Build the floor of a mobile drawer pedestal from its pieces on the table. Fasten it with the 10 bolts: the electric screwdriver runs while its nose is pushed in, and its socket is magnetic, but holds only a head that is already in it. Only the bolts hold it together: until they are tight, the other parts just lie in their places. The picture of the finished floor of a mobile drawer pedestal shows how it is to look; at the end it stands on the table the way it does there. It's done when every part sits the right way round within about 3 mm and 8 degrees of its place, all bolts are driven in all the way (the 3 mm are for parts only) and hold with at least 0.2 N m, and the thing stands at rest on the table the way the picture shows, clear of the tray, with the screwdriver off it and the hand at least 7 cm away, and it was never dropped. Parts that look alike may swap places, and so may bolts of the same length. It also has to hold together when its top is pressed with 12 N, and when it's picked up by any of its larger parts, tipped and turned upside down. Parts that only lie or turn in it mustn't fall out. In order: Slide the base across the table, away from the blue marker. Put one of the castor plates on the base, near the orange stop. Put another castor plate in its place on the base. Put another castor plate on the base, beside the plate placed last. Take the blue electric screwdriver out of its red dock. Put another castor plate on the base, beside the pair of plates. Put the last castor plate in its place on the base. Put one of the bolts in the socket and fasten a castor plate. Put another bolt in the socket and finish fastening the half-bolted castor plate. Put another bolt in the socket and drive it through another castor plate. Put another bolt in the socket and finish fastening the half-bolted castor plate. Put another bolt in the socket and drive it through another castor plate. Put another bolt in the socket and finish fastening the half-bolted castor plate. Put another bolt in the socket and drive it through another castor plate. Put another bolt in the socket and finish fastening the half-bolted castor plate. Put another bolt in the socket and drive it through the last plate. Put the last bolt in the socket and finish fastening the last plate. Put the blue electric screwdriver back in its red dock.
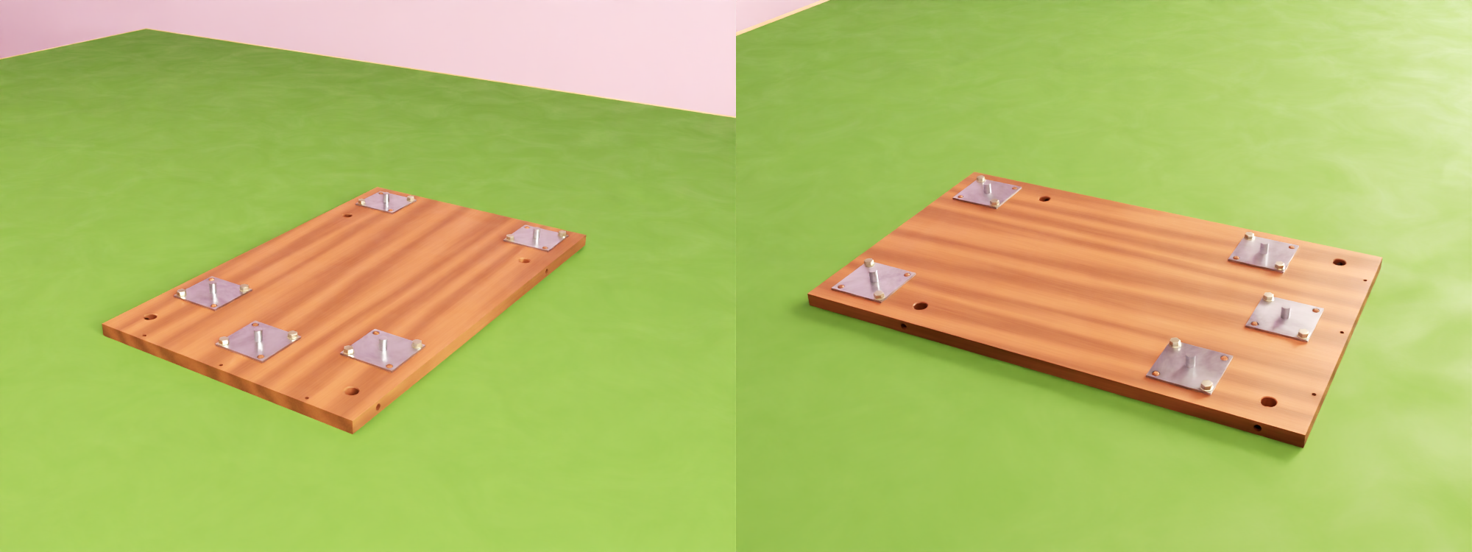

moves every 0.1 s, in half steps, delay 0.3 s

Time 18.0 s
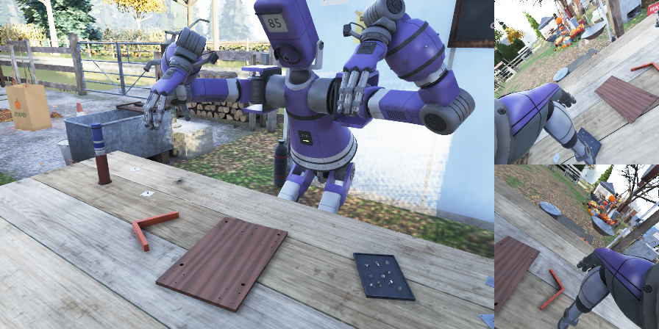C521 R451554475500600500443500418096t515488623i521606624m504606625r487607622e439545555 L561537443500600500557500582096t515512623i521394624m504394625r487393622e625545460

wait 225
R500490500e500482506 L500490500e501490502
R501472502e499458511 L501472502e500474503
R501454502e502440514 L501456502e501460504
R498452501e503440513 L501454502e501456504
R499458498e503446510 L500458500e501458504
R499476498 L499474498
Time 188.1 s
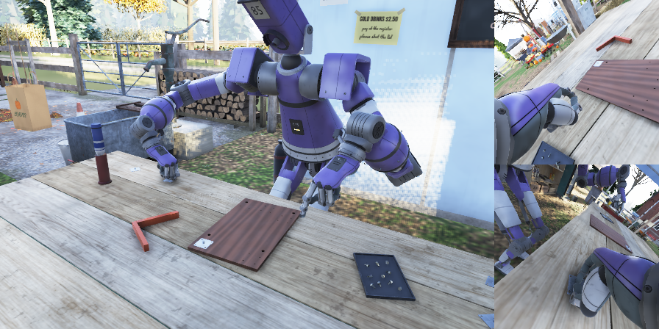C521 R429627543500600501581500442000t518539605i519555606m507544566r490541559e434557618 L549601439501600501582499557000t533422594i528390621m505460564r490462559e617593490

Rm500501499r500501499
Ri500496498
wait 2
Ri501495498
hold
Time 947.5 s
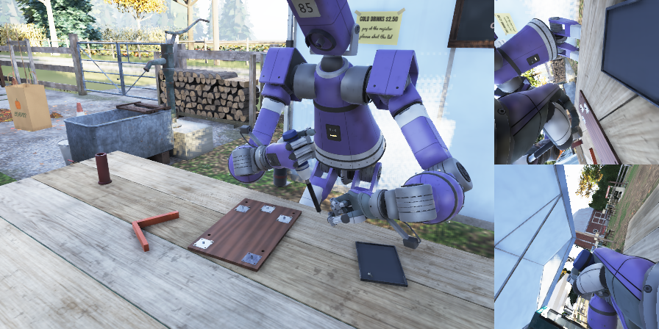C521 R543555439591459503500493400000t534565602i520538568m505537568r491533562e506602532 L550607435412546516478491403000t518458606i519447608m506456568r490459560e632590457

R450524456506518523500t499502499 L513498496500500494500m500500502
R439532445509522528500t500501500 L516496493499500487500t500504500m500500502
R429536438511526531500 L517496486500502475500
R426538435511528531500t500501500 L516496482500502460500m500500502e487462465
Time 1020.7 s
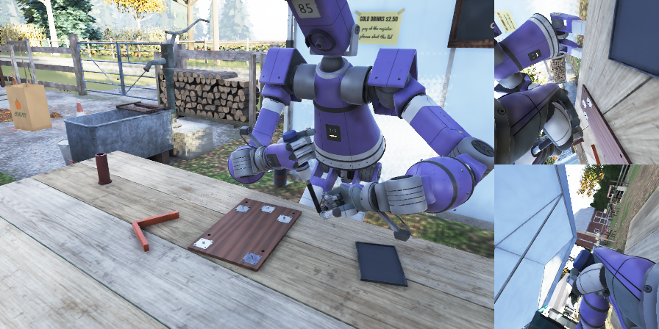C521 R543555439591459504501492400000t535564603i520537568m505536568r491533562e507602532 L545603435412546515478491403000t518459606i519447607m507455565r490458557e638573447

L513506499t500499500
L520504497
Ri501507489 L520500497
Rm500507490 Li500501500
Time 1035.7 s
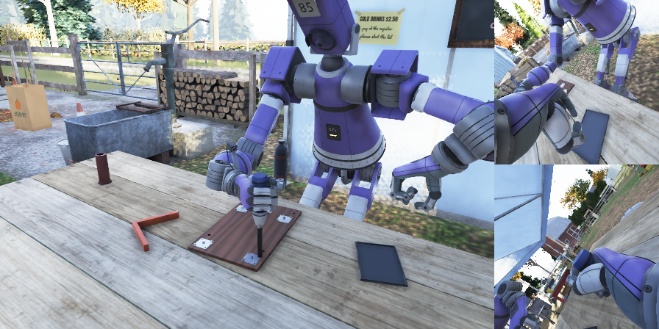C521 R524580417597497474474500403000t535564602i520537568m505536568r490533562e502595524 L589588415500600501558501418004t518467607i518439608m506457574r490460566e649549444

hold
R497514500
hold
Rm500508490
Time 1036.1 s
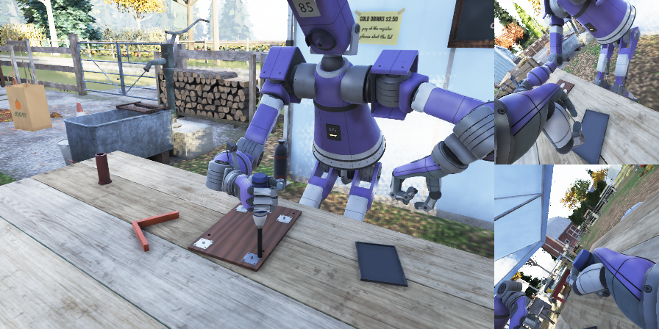C521 R524581417597497474474500403000t535564602i520537568m505536568r491533562e502595524 L589588415500600501558501418004t518467607i518439608m506457574r490460566e649549444

hold
hold
hold
Rm500508490
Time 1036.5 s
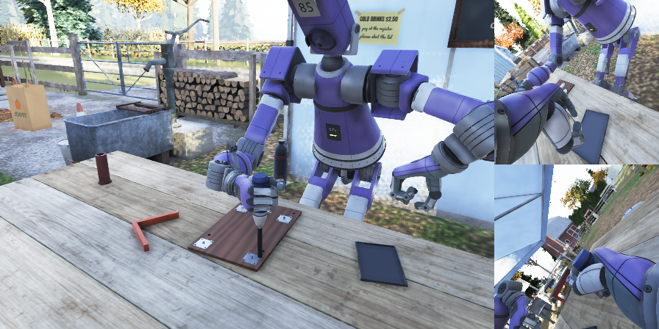C521 R524581417597497475475499403000t535564602i520537568m505536568r491533562e502595524 L589588415500600501558501418004t518467607i518439608m506457574r490460566e649549444

Rr499511492e554516486
hold
hold
hold
hold
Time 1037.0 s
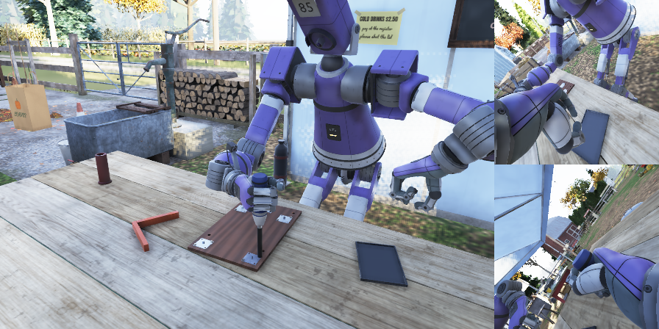C521 R524581417597497474474499403000t535564602i520537568m506536568r491533562e505596523 L589588415500600501558501418004t518467607i518439608m506457574r490460566e649549444

hold
hold
hold
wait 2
Rm500508491
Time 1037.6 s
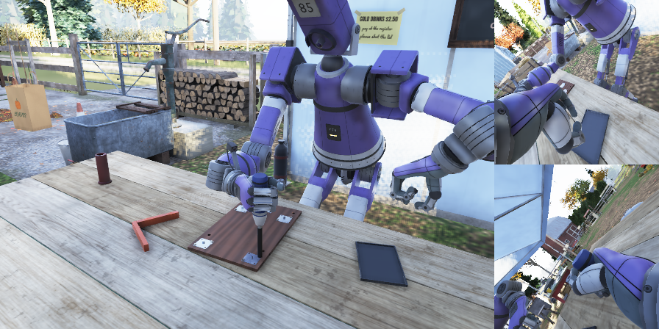C521 R524581417597497474474499403000t535564602i520537568m506536568r491533562e508596522 L589588415500600501558501418004t518467607i518439608m506457574r490460566e649549444

hold
hold
hold
Rm500508490
Ri501508490
hold
hold
hold
hold
hold
hold
hold
hold
Ri500507489m499508490r499511491
hold
hold
Rt500502499i501507489
hold
Rt500503499
Rt499503499
Rt499502499
hold
hold
Rm500507489
hold
hold
hold
hold
hold
hold
Ri501507488
hold
hold
hold
Rm500508490r499511491
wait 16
R501512499501500501500
R510512496504500507500i500507489e494498503
R523516489509500514500e482492504
R537522480513500524500e466484500
R545530477516500533500e465478496
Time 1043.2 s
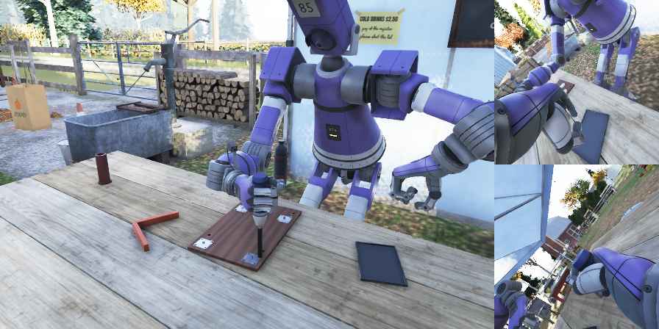C521 R524581417597498474474499403000t535564603i520537568m506536568r491533562e508596522 L589588415500600501558501418004t518467607i518439608m506457574r490460566e649549444

R548534477517500537500
R542532480514500531500
R535528484511500525500t499503498
R525518489509500517500i501507489
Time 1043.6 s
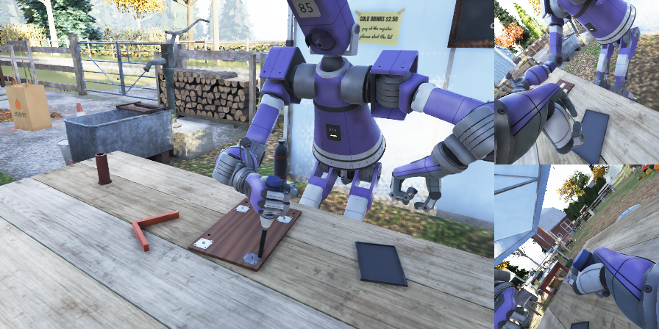C521 R531584414595516475474503403000t535564603i520537568m505536568r491533562e502593521 L589588415500600501558501418004t518467607i518439608m506457574r490460566e649550444

R516504493t499502499
R510490496
R507476499497500497500
R504472501496502496500
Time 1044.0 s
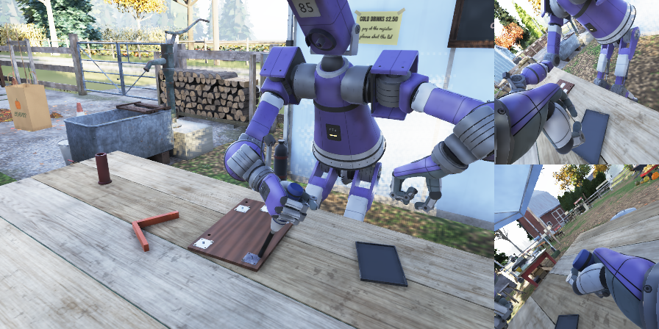C521 R539589410590536477473506404000t535564602i520537568m505536568r491533562e502589518 L589588415500600501558501418004t518467607i518439608m506457574r490460566e649549444

R497482503
R486490509499502499500
R472488517497506497500e477504520
R456480527496510496500e458504537
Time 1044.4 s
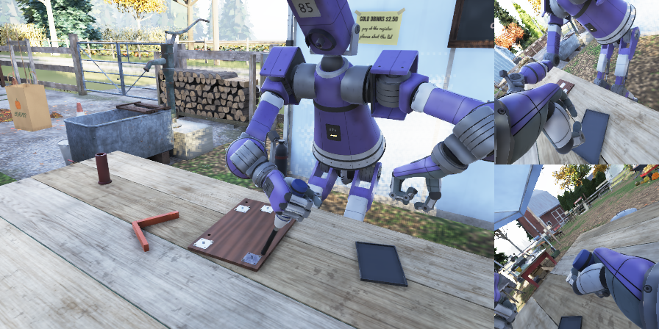C521 R540586410591535477473506404000t535564603i520537568m505536568r491533562e502589517 L589588414500600501558501418004t518467607i518439608m506457574r490460566e649549444

R442470538494512494500e442502550
R432466545494514492500
R425464550493516490500e455510562
R422462552491516492500i502507489m500508491
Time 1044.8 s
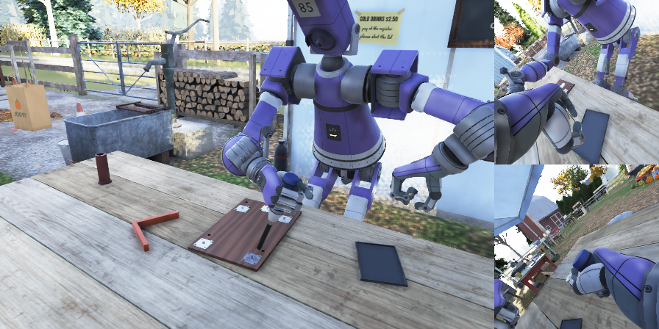C521 R535583413591532472469505405000t535564603i520537568m505536568r491533562e497590522 L589588414500600501558501418004t518467607i518439608m506457574r490460566e649549444

R419460552491516492500
R419460552493516490500
R422462550493516490500
R421462551490518490500
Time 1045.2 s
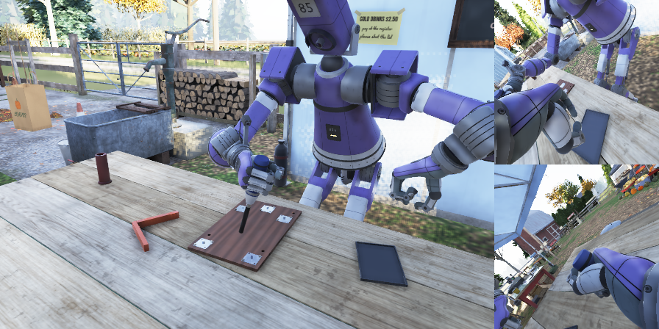C521 R520575423588524460458502409000t535564603i520537568m505536568r491533562e488592534 L589588414500600501558501418004t518467607i518439608m506457574r490460566e649549444

R421462551491518492500m500508490
R422460550492516492500i501507489
R421458551493516490500
R424462551493516490500
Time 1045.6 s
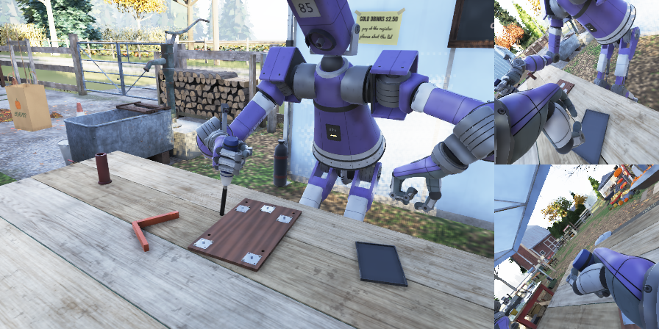C521 R505568432585516450449501414000t535564603i520537568m505536568r491533562e483593546 L589588414500600501558501418004t518467607i518439608m506457574r490460566e649549444

R425464552491518492500
R422464552491518492500
R422466552493516490500
R422472552494516494500
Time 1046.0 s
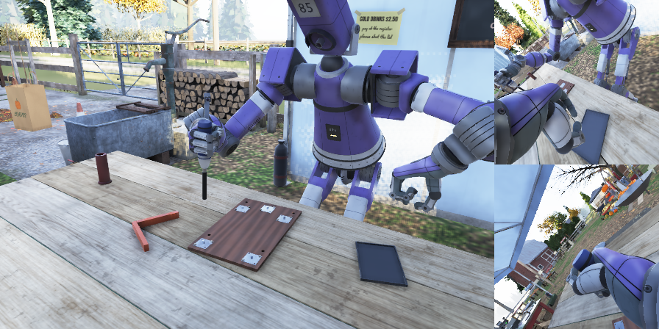C521 R489559442579507439438500421000t535564603i520537568m505536568r491533562e479593557 L589588414500600501558501418004t518467607i518439608m506457574r490460566e649549444

R422480555496518496500e487486552
R421486560497518497500
R422494561499518499500
R421498560500518500500
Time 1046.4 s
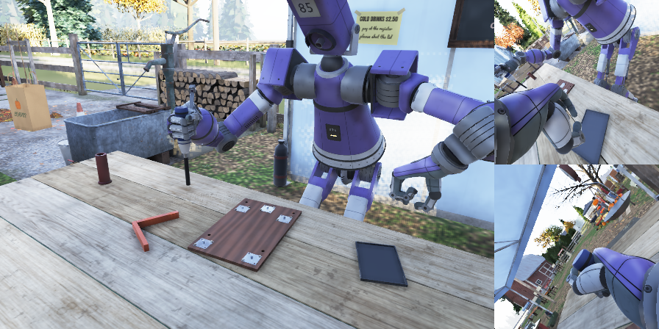C521 R470551454569497428428500431000t535564603i520537568m505536568r491533562e477591567 L589588414500600501558501418004t518467607i518439608m506457574r490460566e649549444

R419500558501518501500
R418498560501518501500
R418498562501520501500
R422498561501518501500i500507489
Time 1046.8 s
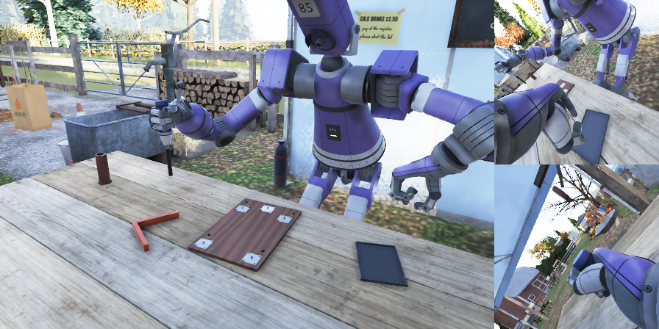C521 R453550466559494419419500441000t535564603i520537568m505536568r491533562e476589578 L589588414500600501558501418004t518467607i518439608m506457574r490460566e649549444

R419498561500518500500
R422498558500518500500
R422498558501520501500
R424500560501520501500
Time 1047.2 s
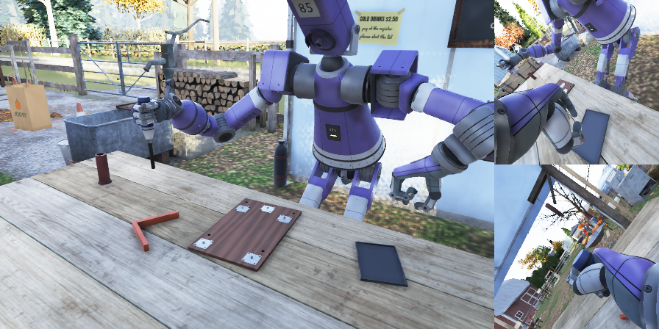C521 R438550477549495413413500451000t535564603i520537568m505536568r491533562e476587585 L589588414500600501558501418004t518467607i518439608m506457574r490460566e649549444

R419500561501520501500r499511492
R421500557500518500500i501507489
R424498557500518500500
R432498551503516500500m500507489
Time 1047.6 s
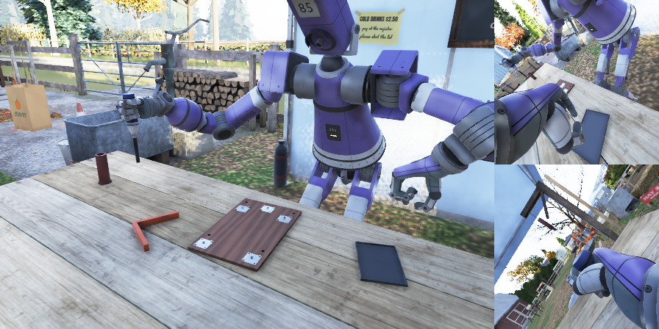C521 R419549491535495407406500465000t535564603i520537568m505536568r491533562e476586589 L589588414500600501558501418004t518467607i518439608m506457574r490460566e649549444

R448498538503512500500
R465498527501510501500
R480500514
R492500506i502507489
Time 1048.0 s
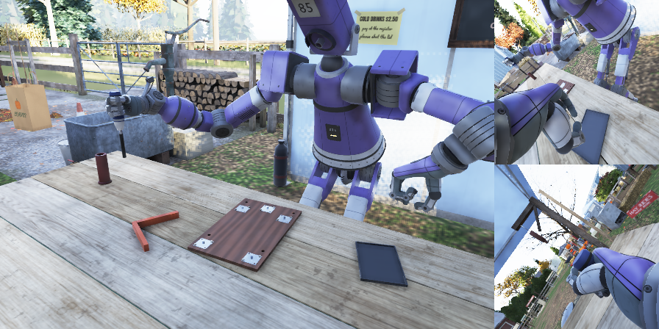C521 R402550503524495403403500476000t535564603i520537568m505536568r491533562e474583589 L589588414500600501558501418004t518467607i518439608m506457574r490460566e649549444

hold
hold
R500498500501502499500r499511491
hold
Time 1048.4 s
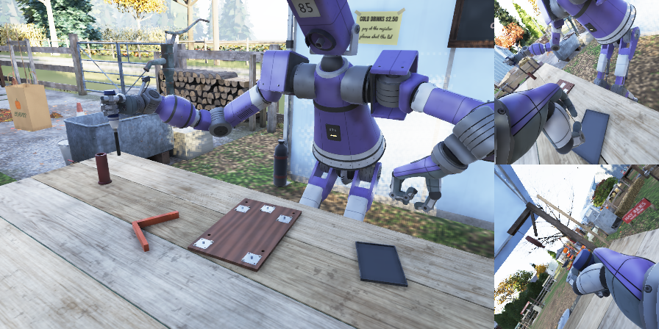C521 R397550506520495402402500480000t535564603i520537568m505536568r491533562e473582589 L589588414500600501558501418004t518467607i518439608m506457574r490460566e649549444

hold
Rm500508490
Ri501507489
hold
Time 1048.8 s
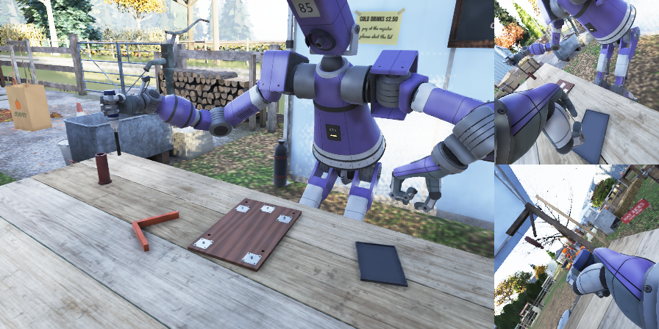C521 R397550506519495402402501481000t535564603i520537568m505536568r491533562e473582589 L589588414500600501558501418004t518467607i518439608m506457574r490460566e649549444

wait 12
Ri500507489
hold
hold
hold
hold
Ri501507489
Rr499511492
hold
hold
hold
hold
hold
Ri502507489
R503496500
R503490500
R500478500
R500466500
R500450500
R501446501
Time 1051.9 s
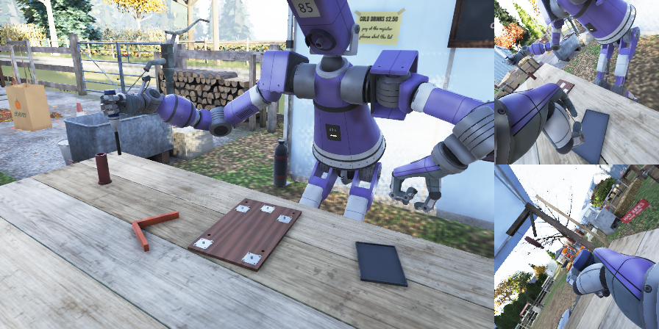C521 R397549506519495402402501481000t535564603i520537568m505536568r491533562e473582590 L589588414500600501558501418004t518467607i518439608m506457574r490460566e649549444

R501450501i501507489
R501462501r499511491
R500476500
R500490500
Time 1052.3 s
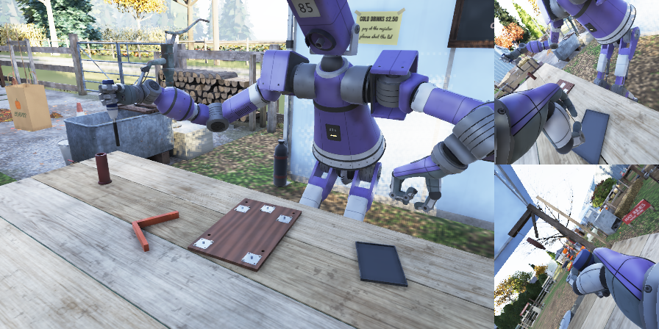C521 R397541506519495402402501481000t535564603i520537568m505536568r491533562e470577591 L589588414500600501558501418004t518467607i518439608m506457574r490460566e649549444

R500496500m501508491
hold
hold
hold
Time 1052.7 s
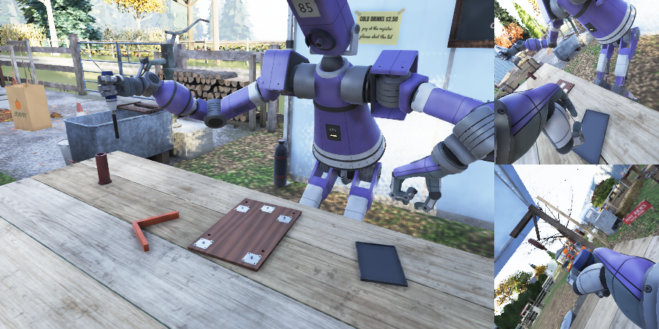C521 R397535506519495402402501481000t535564603i520537568m505536568r491533562e469574592 L589588414500600501558501418004t518467607i518439608m506457574r490460566e649549444

Rm500508490
hold
B500497500
B500490500
B500482500
B500475500
B500470500
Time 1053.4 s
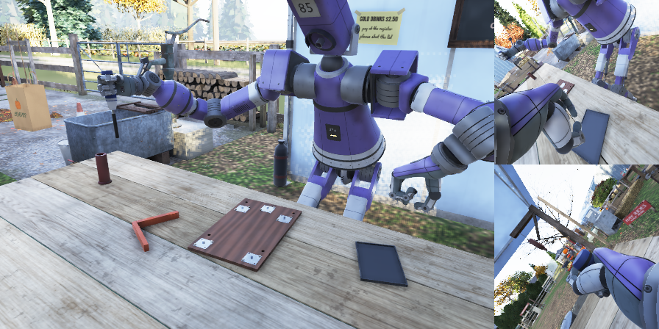C521 R397534507519495402402501481000t535564603i520537568m506536568r491533562e469574592 L589588415500600501558501418004t518467607i518439608m506457574r490460566e649549444

Ri500507489m499508490 B501467500
B501466500
B500467500
B500471500
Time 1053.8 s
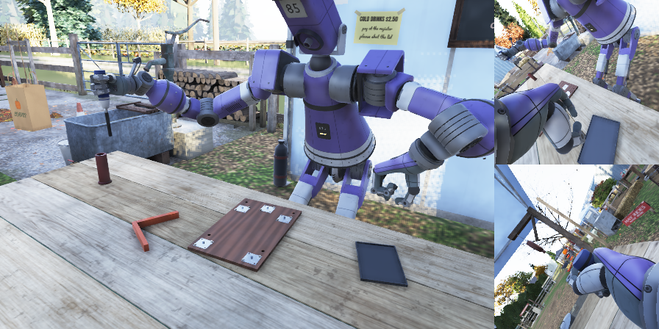C521 R388535513519495402402501481000t535564603i520537568m506536568r491533562e461574597 L580588421500600501558501418004t518467607i518439608m506457574r490460566e641549449

B500475500
Ri501507489 B500481500
B500489500
hold
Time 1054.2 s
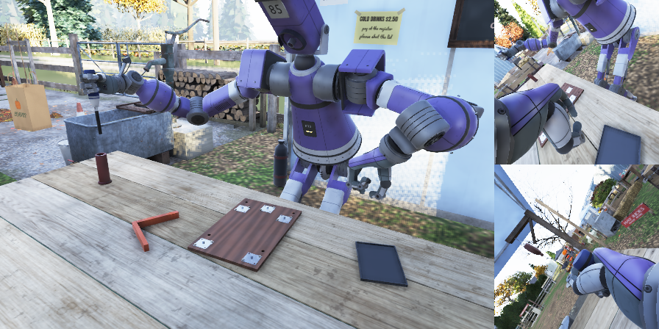C521 R377535521519495402402501481000t535564603i519537568m505536568r491533562e450574605 L569588429500600501558501418004t518467607i518439608m506457574r490460566e630549457

R504496499m501507490
hold
hold
Ri502507489
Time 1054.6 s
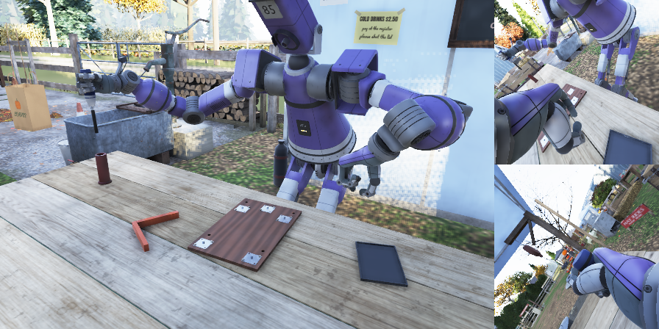C521 R373535523519495402402501481000t535564603i520537568m505536568r491533562e445574608 L565588431500600501558501418004t518467607i518439608m506457574r490460566e626549460

hold
hold
hold
hold
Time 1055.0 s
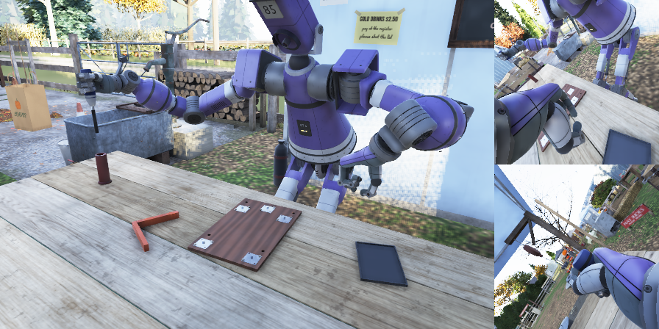C521 R373535523519495402402501481000t535564603i520537568m506536568r491533562e445574608 L565588431500600501558501418004t518467607i518439608m506457574r490460566e626549460

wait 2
Ri501507489 E499500
Rm500507490 E486500
Rr500511492 E461500
E434500
E420500
Rm499507489 E430500
hold
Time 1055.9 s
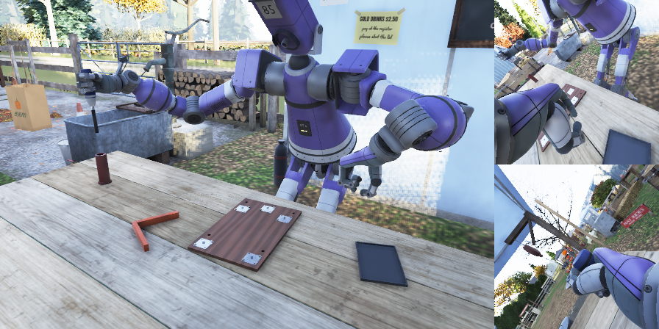C521 R373535523519495402402501481000t535564603i520537568m506536568r491533562e445574608 L565588431500600501558501418004t518467607i518439608m506457574r490460566e626549460

Rr499511491
hold
hold
Rm500508490
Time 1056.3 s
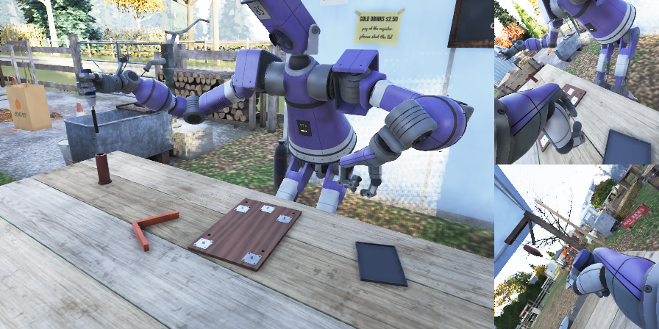C521 R373535523519495402402501481000t535564603i520537568m505536568r491533562e445574608 L565588431500600501558501418004t518467607i518439608m506457574r490460566e626549460

hold
hold
Ri500507489
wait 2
Rr499511492
hold
Ri501507489
hold
Rm501508490
hold
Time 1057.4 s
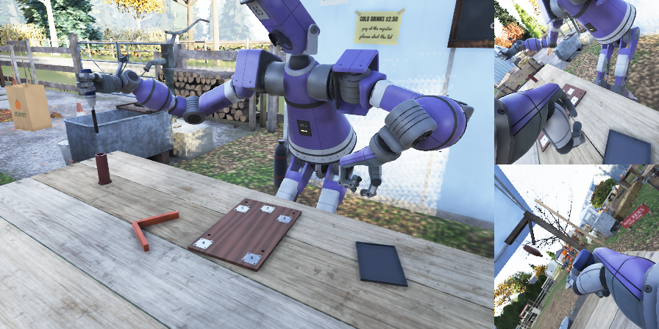C521 R373535523519495402402501481000t535564603i520537568m506536568r491533562e445574608 L565588431500600501558501418004t518467607i518439608m506457574r490460566e626549460

Rr498511491
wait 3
Ri502507489
Rm500508490
Rr499511491
hold
hold
Rr500511492
hold
R500500500i501507489
R500504500
R500514500
R502522501502500501500m499508490
R503528499504500502500
R503528499r499511491
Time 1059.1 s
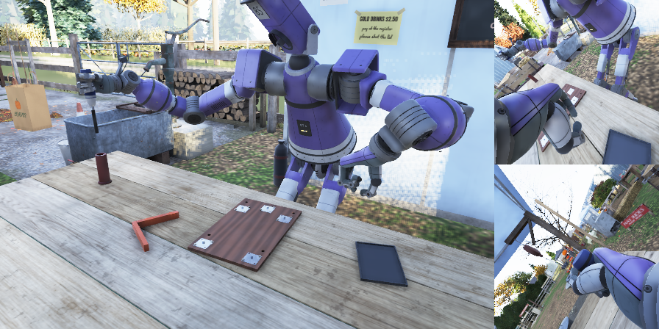C521 R373535523519495402402501481000t535564603i520537568m506536568r491533562e445574608 L565588431500600501558501418004t518467607i518439608m506457574r490460566e626549460

R501530498
R500532500
R500532500504498502500m500508490
R503532499
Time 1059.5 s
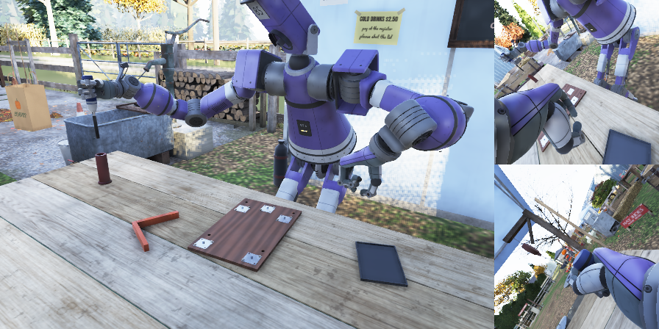C521 R374540523519496402402500481000t535564603i520537568m505536568r491533562e447577608 L565588431500600501558501418004t518467607i518439608m506457574r490460566e626549460

R501530498
R500530500
R500528500504500502500
R502528501i500507489
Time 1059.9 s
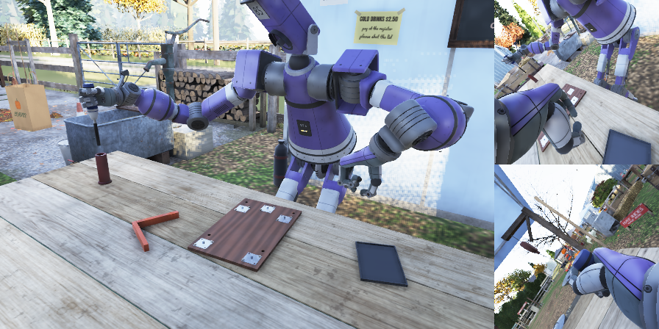C521 R374547523519497402402500481000t535564603i520537568m505536568r491533562e449581606 L565588431500600501558501418004t518467607i518439608m506457574r490460566e626549460

R502526501
R500524500
R501526498m501508490
R500530500
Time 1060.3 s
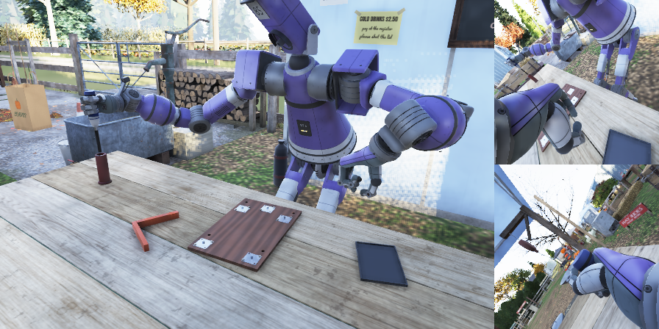C521 R374554523519498402402500481000t535564603i520537568m505536568r491533562e451584605 L565588431500600501558501418004t518467607i518439608m506457574r490460566e626549460

R502532501i501507489
R502532501r498511491
R500534500
R500538500
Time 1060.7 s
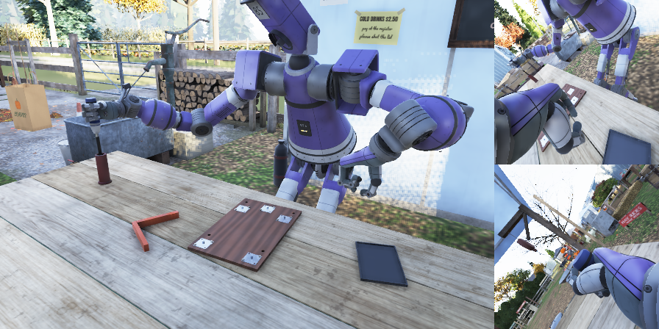C521 R374560523519498402402500481000t535564603i519537568m506536568r491533562e453587604 L565588431500600501558501418004t518467607i518439608m506457574r490460566e626549460

R500540500
R500544500m500508490
R500542500
R501536498i502507489r499511492
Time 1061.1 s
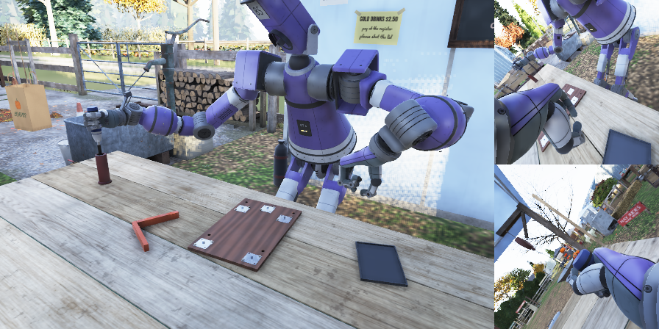C521 R374567523519498402402500481000t535564603i520537568m506536568r490533562e455590602 L565588431500600501558501418004t518467607i518439608m506457574r490460566e626549460

R500526500
R500516500
Rr500511491
hold
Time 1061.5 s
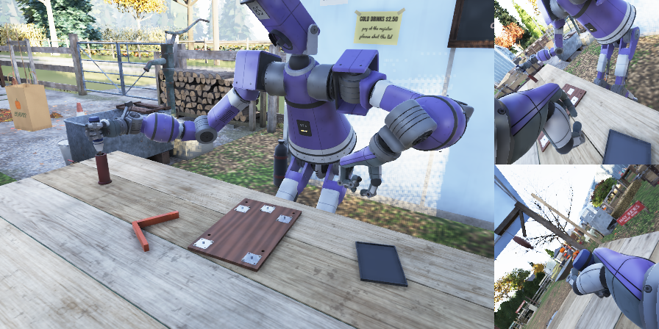C521 R374575523519498402402500481000t535564603i520537568m506536568r490533562e457593599 L565588431500600501558501418004t518467607i518439608m506457574r490460566e626549460

hold
hold
Ri501507489
hold
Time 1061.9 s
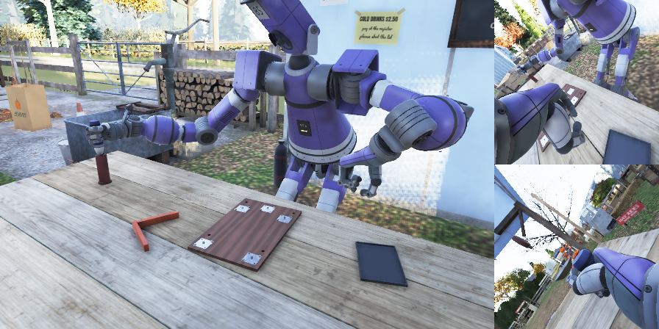C521 R374578523519498402402500481000t535564603i520537568m506536568r491533562e458594598 L565588431500600501558501418004t518467607i518439608m506457574r490460566e626549460

R500500500m499508490
R500504500
R500506500
R500508500
R500508500
R500510500
R500510500m500508490r499511492
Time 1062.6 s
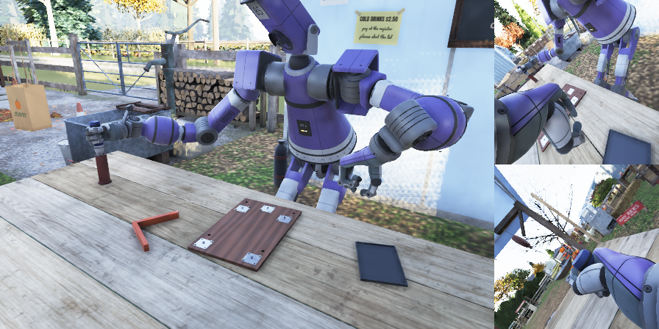C521 R374579523519498402402500481000t535564603i520537568m505536568r491533562e458594598 L565588431500600501558501418004t518467607i518439608m506457574r490460566e626549460

R500496500
hold
hold
Ri500507489
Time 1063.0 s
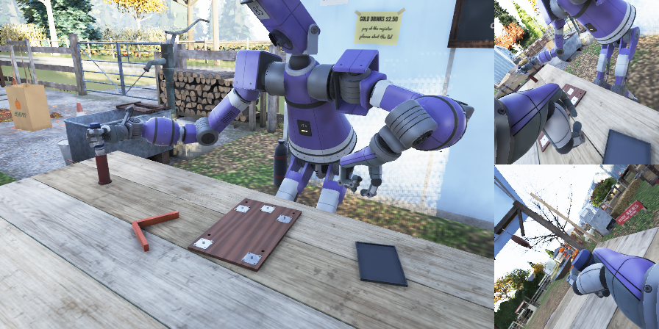C521 R374581523519498402402500481000t535564603i520537568m505536568r491533562e458594598 L566588431500600501558501418004t518467607i518439608m506457574r490460566e626549460

hold
Rm501508490r498511491
hold
R500500500500500500500t500501500i501502499m500502498r500501499
Rt499491508i500499517m500501504r500501502
Rt495470521i502513544m499512533r500502522
Rt486444522i503546555m499539551r497529551
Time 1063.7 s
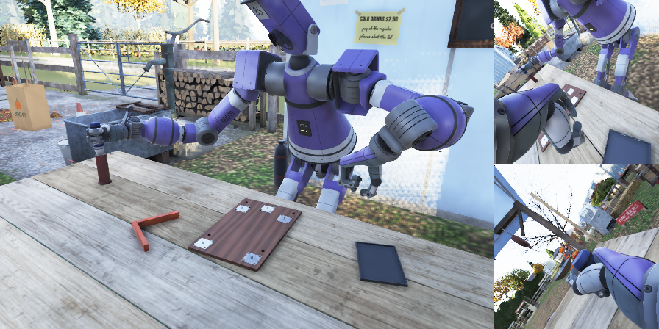C521 R374580523519498402402500481000t535564603i519537568m506536568r490533562e458594598 L565588431500600501558501418004t518467607i518439608m506457574r490460566e626549460

Rt488439513i504563541m497560548r495563554
Rt486453502i500552515m497558526r497571535
Rt490473496i498527498m501530506
Ri498512497m501516500r501519499
